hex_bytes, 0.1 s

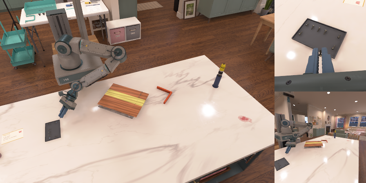R -521 978 765, -50 63 -60, -77 0 64, 6. Base. Camera 1047, -1 70 71, 100 1 0

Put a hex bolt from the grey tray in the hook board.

75D7557458137487F6FFA800800800
